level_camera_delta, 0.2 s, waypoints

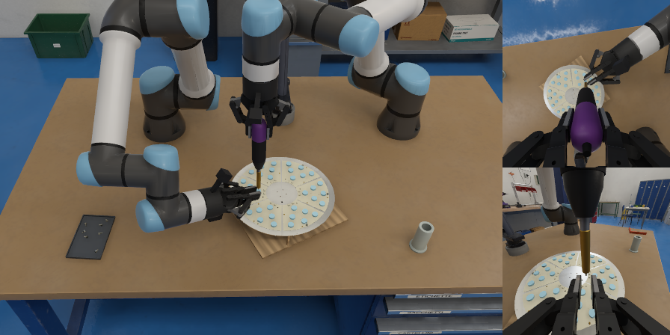R 1 868 779, 82 28 50, 52 0 -86, 14. L 22 663 796, 0 100 -1, -99 0 12, 35. Camera 1034, 0 70 71, 100 0 0

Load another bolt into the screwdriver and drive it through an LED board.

R483510494499501501500 L498491503500500500490
